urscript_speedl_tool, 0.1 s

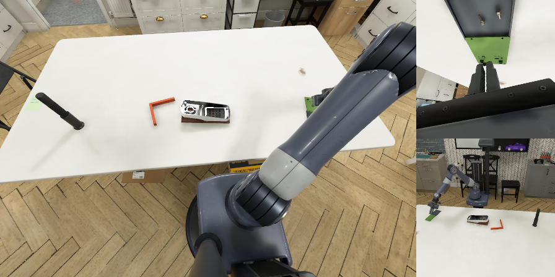R 537 621 528, 27 80 54, -96 28 7, 6. Base. Camera 676, 0 88 47, 100 0 0

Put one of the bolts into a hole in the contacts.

speedl(in_tool([-0.063, 0.006, 0.012, -0.34, 0.43, -0.66]), a=5)
rq_move(246)
set_base([0.000, 0.000, 0.00])
